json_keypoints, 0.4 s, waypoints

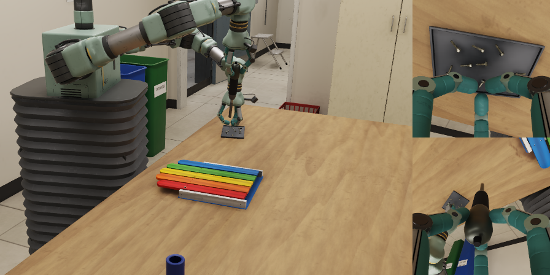R 534 54 1088, -6 23 -97, -99 -17 2, 28, tips 0 -25 144, 18 10 143, -18 10 143. L 514 349 794, -4 -2 -100, 65 -76 -1, 12, tips 0 14 133, 12 -7 133, -12 -7 132. Base. Camera 621 -1565 1421, -10 94 -34, 99 12 2
{"right": {"points": [540.6, 26.2, 1204.1, 557.6, 57.9, 1087.1, 510.1, 49.8, 1088.0], "thumb": [0.0, -25.1, 144.3], "index": [17.9, 9.6, 143.1], "middle": [-18.3, 10.1, 143.2]}, "left": {"points": [519.8, 351.9, 913.9, 524.8, 337.0, 793.8, 504.1, 361.1, 794.2], "thumb": [0.0, 14.0, 132.8], "index": [11.8, -6.8, 132.8], "middle": [-12.3, -6.9, 132.3]}, "base": [0.0, 0.0, 0.000]}

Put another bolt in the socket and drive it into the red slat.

{"right": {"points": [540.7, 26.2, 1204.9, 550.8, 56.4, 1088.0, 517.4, 50.8, 1088.5], "thumb": [-1.0, -10.0, 138.3], "index": [3.9, 1.5, 135.1], "middle": [-1.4, -1.5, 132.6]}, "left": {"points": [517.7, 334.7, 910.2, 524.3, 332.9, 789.4, 492.8, 328.7, 791.9], "thumb": [0.0, 14.1, 132.8], "index": [11.2, -6.0, 132.7], "middle": [-12.4, -6.9, 132.2]}, "base": [0.0, 0.2, 0.000]}
